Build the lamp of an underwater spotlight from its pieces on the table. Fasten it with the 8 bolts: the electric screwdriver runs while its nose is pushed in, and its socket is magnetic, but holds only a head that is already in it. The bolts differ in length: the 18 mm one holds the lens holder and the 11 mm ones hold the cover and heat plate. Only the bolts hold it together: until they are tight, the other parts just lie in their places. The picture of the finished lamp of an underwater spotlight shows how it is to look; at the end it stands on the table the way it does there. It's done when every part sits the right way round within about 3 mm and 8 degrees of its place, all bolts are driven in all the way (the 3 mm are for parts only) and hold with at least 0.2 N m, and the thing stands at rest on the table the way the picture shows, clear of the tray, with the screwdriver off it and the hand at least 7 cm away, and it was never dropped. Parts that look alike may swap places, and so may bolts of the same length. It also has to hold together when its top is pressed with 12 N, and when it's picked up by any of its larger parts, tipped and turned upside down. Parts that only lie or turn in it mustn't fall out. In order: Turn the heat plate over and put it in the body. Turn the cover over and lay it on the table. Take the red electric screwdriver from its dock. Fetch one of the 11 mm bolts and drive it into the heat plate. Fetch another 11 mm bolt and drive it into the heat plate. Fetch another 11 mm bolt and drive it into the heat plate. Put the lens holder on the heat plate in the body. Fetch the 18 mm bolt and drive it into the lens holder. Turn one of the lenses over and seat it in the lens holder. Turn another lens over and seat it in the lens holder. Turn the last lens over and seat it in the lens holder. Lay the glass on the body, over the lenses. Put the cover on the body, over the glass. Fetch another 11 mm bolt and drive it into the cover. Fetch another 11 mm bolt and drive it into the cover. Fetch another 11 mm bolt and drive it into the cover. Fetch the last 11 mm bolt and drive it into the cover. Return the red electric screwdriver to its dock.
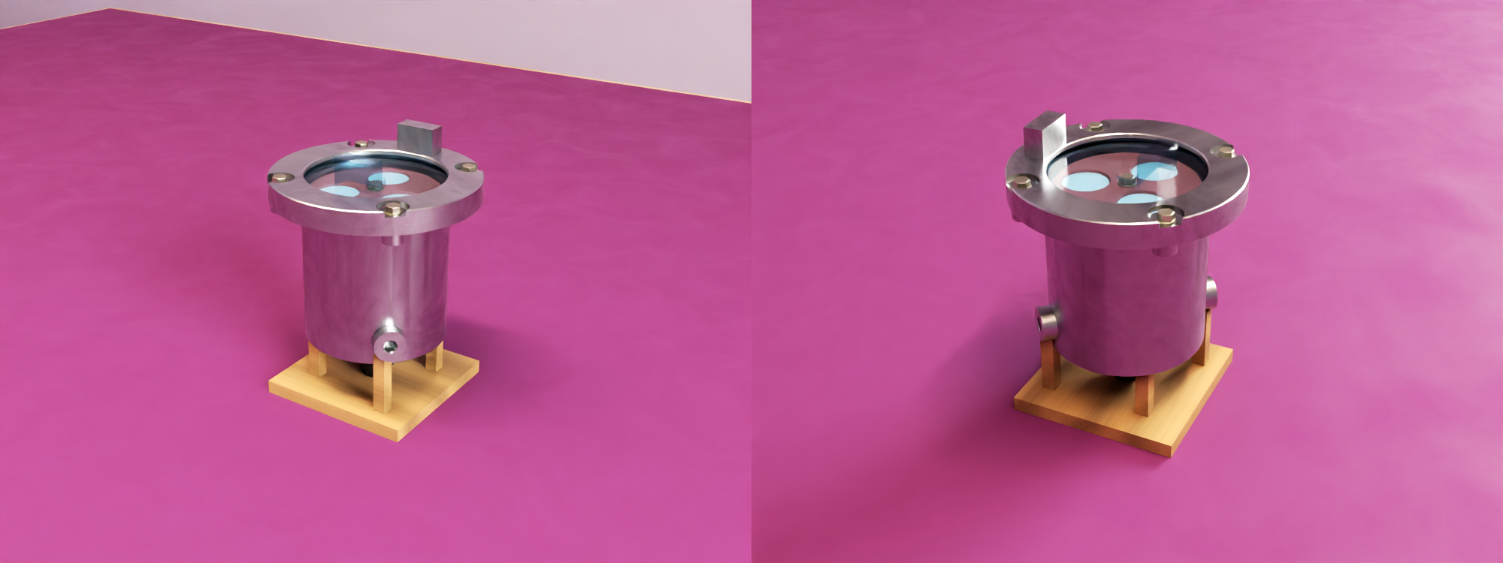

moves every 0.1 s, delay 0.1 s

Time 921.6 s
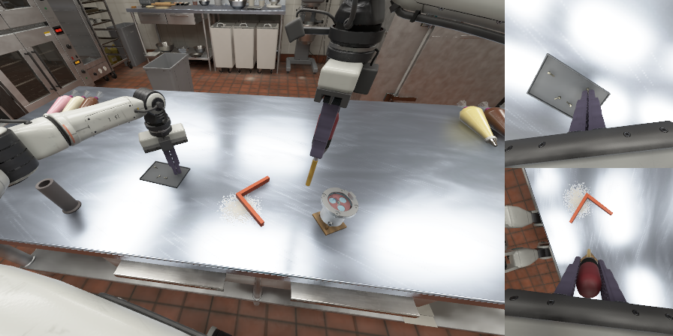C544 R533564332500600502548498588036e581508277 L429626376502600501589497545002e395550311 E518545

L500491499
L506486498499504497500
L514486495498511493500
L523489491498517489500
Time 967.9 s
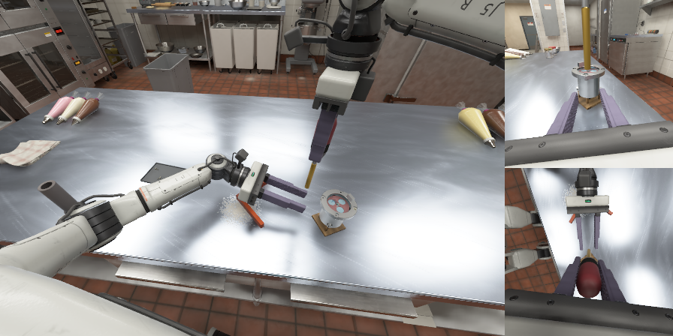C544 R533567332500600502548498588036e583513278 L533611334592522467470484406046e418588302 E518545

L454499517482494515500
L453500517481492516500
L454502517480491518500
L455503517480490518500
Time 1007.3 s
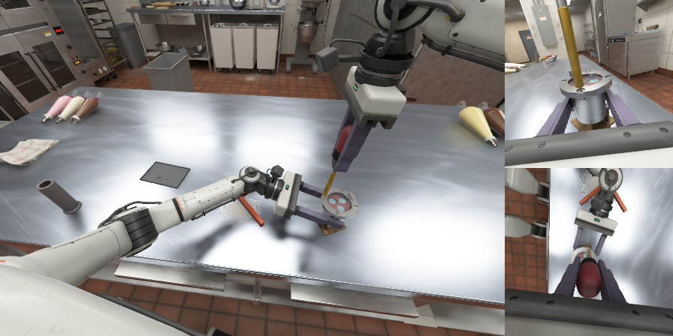C544 R546572330499600502516499599036e593516274 L559614325593516466466499406066e435592302 E518545

R500506500
R501507500
hold
R501505500500500499500
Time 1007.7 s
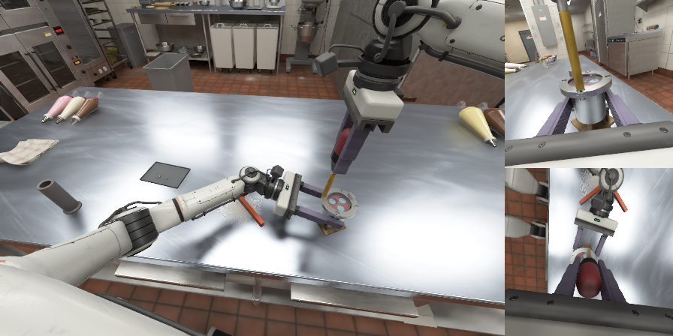C544 R546573330498600502516498599036e593517274 L559614325593516466466499406066e436592302 E518545

hold
hold
R501505501
R501506500
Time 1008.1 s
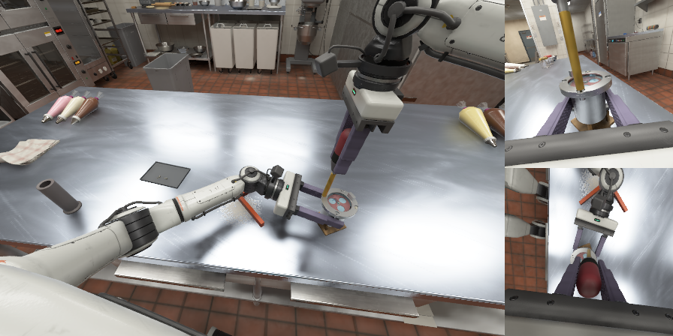C544 R546573330499600502515498599036e593517274 L559614325593516466466499406066e436592302 E518545

hold
R501505500
hold
R501506501
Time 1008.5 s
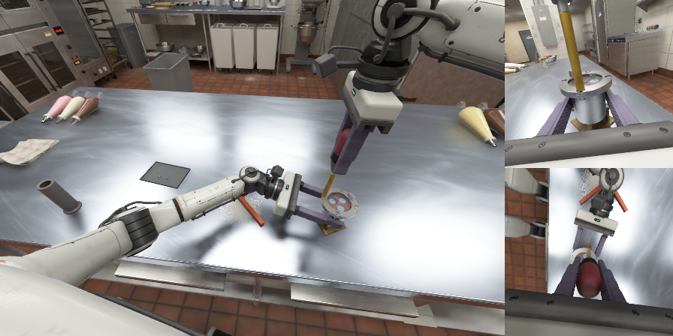C544 R546573330499600502515498599036e593517274 L559614325593516466466499406066e436592302 E518545

hold
hold
hold
R501506500
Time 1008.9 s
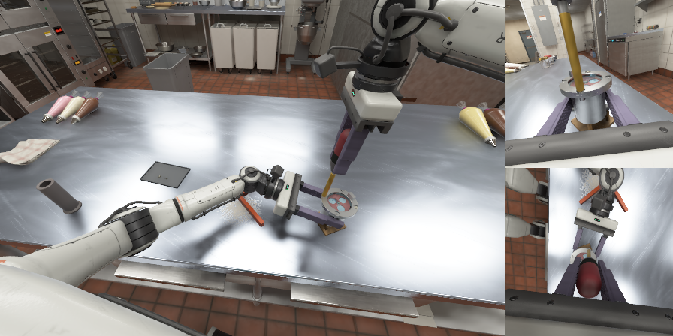C544 R546573330499600502515499599036e593518274 L559614325593516466466499406066e436592302 E518545

hold
hold
hold
R501506500
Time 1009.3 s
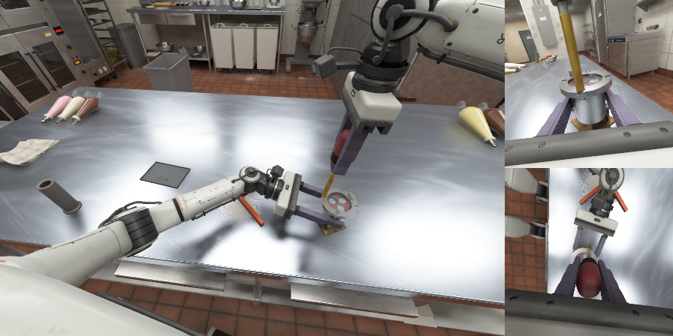C544 R546574330499600502515498599036e593518274 L559614325593516466466499406066e436592302 E518545

hold
hold
hold
R501506500
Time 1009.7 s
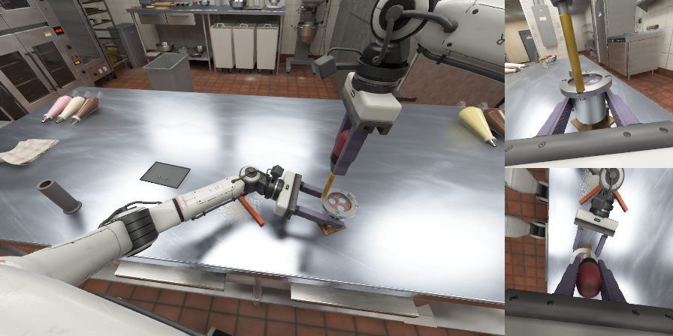C544 R546574330499600502515498599036e593518274 L559614325593516466466499406066e435592302 E518545

hold
R501506500
hold
hold
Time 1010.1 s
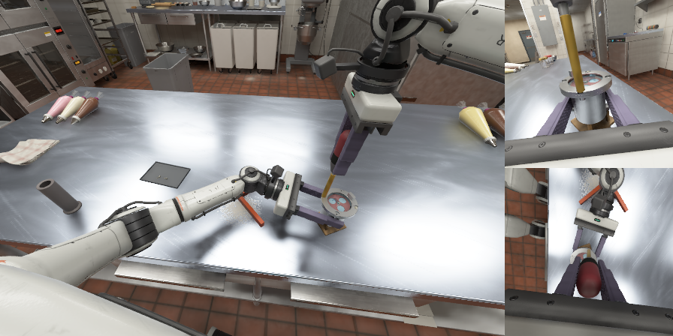C544 R546574330499600502515498599036e593518274 L559614325593516466466499406066e435592302 E518545

R501506500
hold
hold
hold
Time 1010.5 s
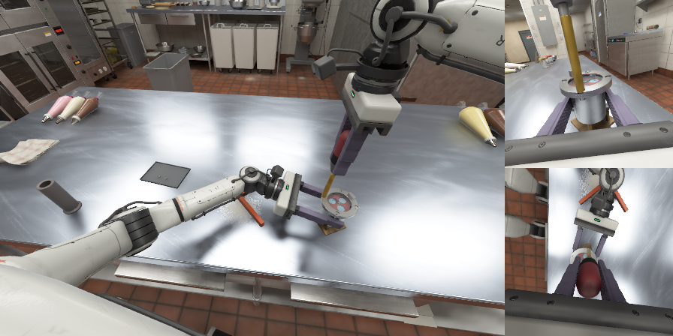C544 R546574330499600502515498599036e593518274 L559614325593516466466499406066e436592302 E518545

R501506500
hold
R501506501
hold
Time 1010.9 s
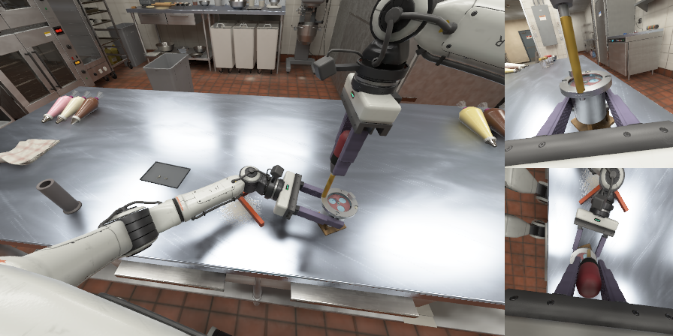C544 R546574330499600502515498599036e593518274 L559614325593516466466499406066e435592302 E518545

hold
R501506500
hold
hold
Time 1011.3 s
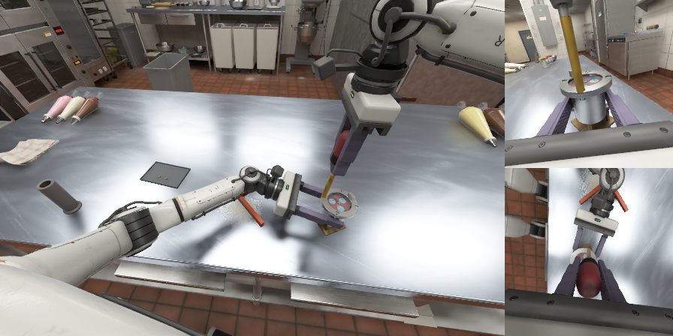C544 R546574330499600502515498599036e593518274 L559614325593516466466499406066e436592302 E518545

hold
hold
hold
R501505500
hold
R501506500
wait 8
R501505501
hold
R501506500
hold
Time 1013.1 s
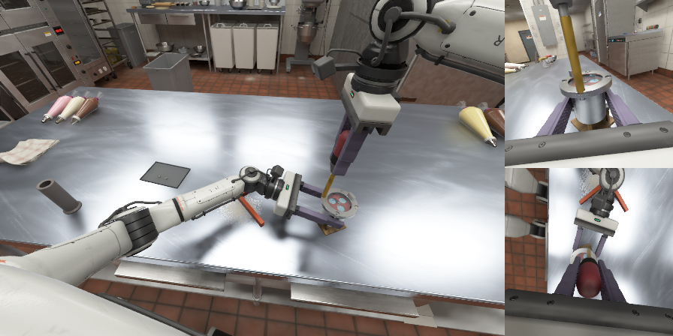C544 R546574330499600502515499599036e593518274 L559614325593516466466499406066e436592302 E518545

hold
hold
hold
hold
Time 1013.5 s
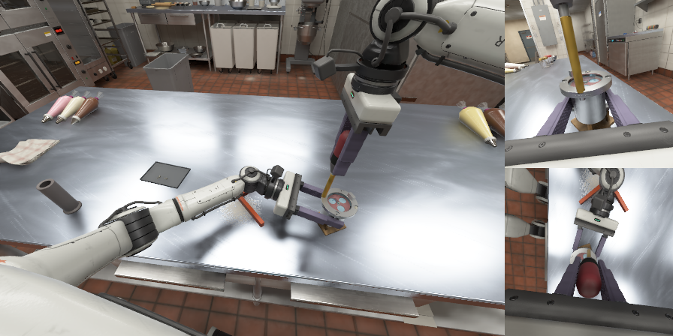C544 R546574330499600502515498599036e593518274 L559614325593516466466499406066e436592302 E518545

hold
hold
hold
Re501531507
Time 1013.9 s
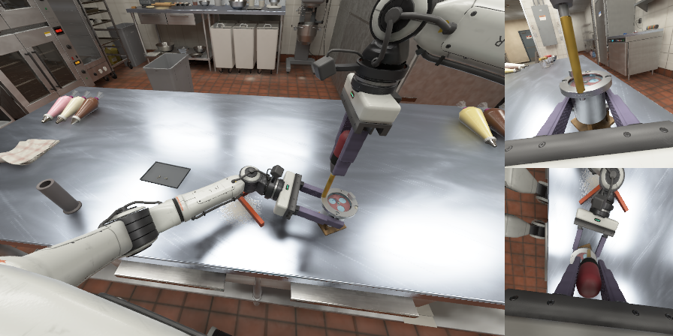C544 R546574330499600502515498599036e593518274 L559614325593516466466499406066e436592302 E518545

hold
hold
hold
hold
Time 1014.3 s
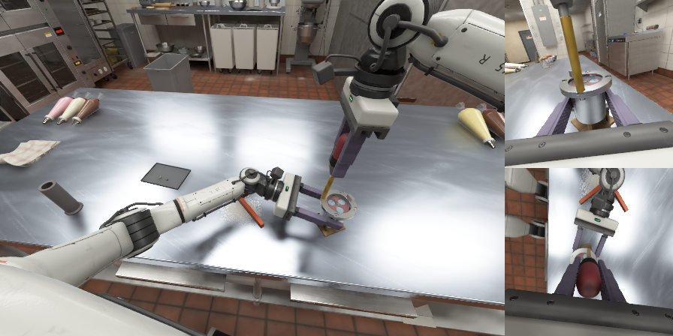C544 R546576330499600502515498599036e593527276 L559615325593516466466499406066e436592302 E518545

hold
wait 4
R501503500500498499500 L499502500
R501499500500495499500e500495499 L499505500
R501497500500496500500e500491498 L499507500
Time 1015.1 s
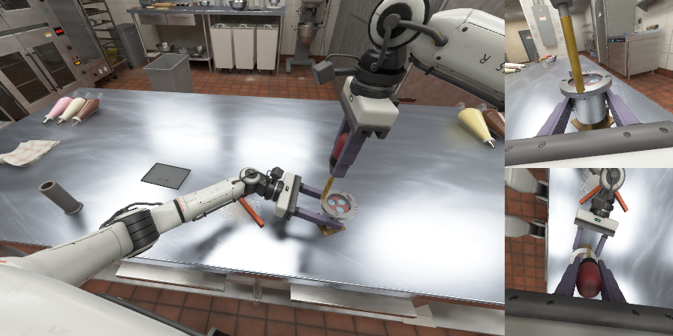C544 R546575330499600502514498599036e593526276 L559615325593516466466499406066e436592302 E518545

R501497500500498500500 L500510500
R500496500e499493499 L500511500
R500493501
R500491501
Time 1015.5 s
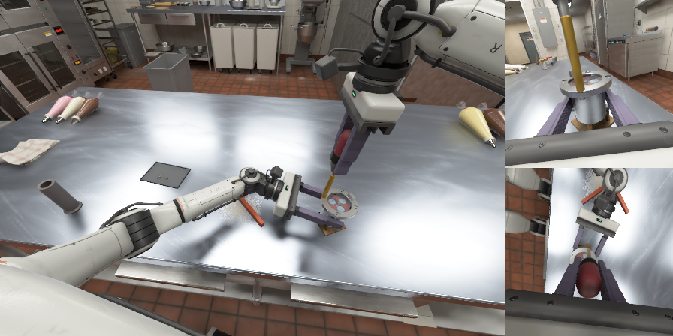C544 R546574330499600502510498599036e594523275 L559614325593514466466499406066e436593301 E518545

R501490501
R501496500
hold
hold
